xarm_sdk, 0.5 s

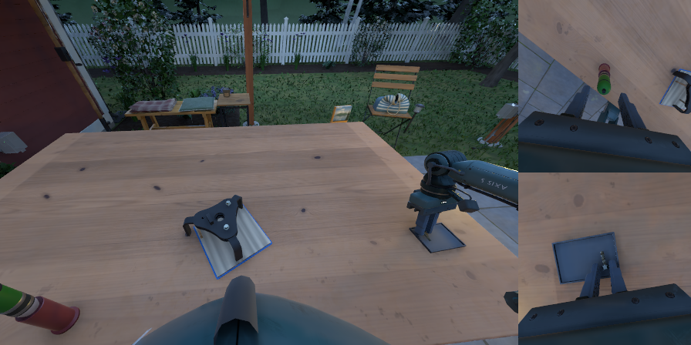R 371 -521 18, -34 -4 -94, -14 99 0, 18. L 242 406 239, 0 0 -100, 48 -88 0, 52. Base. Head -5 41. Camera 113 -7 503, 75 -6 -66, -8 -100 0
right.set_servo_cartesian([371.1, -520.5, 17.8, 179.7, -20.1, -172.0])
right.set_gripper_position(137)
left.set_servo_cartesian([242.1, 406.0, 238.8, -179.8, -0.1, 28.9])
left.set_gripper_position(405)
base.move(0.0, 0.0, 0.0)
head.move(-4.8, 41.1)

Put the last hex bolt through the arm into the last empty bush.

right.set_servo_cartesian([371.1, -520.5, 18.8, 179.7, -20.1, -172.0])
right.set_gripper_position(0)
left.set_servo_cartesian([242.1, 405.9, 238.8, -179.8, -0.1, 28.9])
base.move(0.0, 0.1, 0.0)
